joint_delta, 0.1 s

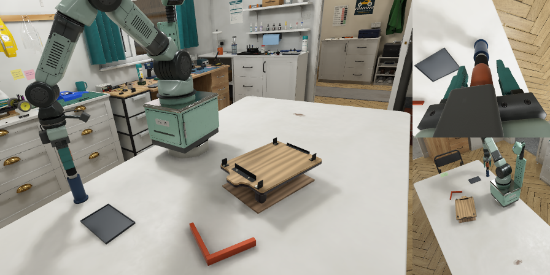R joints 81 42 -25 110 30 34 -16, -83 -481 154, 0 0 -100, -94 35 0, 58. Camera 717 -763 517, -57 71 -41, 80 59 -8

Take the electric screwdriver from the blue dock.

R500499500500500501500460
